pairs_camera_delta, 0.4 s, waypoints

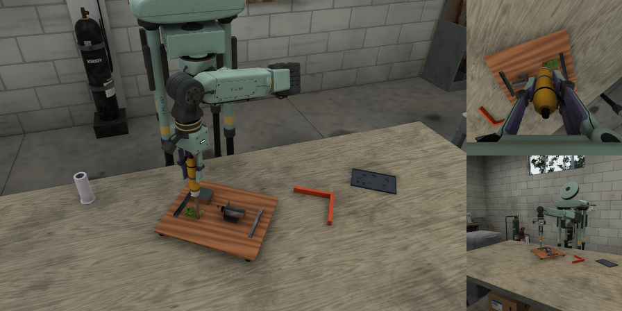R -108 48 932, 1 80 60, -79 -36 49, 29. Base. Camera 779, -1 -81 -58

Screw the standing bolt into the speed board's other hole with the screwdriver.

position x=+0 y=-8 z=-3 rotation rx=-0.1 ry=-0.1 rz=+0.2 grip=-29 | base forward=+0 left=+0 turn_left=+0.0
